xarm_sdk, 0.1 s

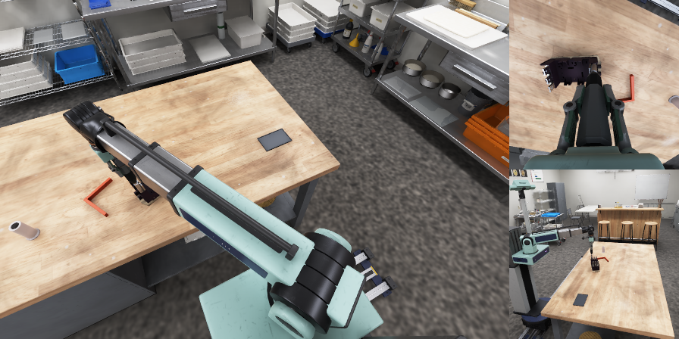R 637 327 237, -1 0 -100, -36 93 0, 29. Base. Camera 20 138 899, 52 -25 -82, -44 -90 0
arm.set_servo_cartesian([636.8, 326.7, 237.0, 179.9, -0.7, -158.7])
arm.set_gripper_position(254)
base.move(0.0, 0.0, 0.0)

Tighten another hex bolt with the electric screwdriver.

arm.set_servo_cartesian([636.4, 323.5, 236.0, 179.6, -0.6, -158.7])
arm.set_gripper_position(1)
base.move(0.0, -0.3, 0.0)
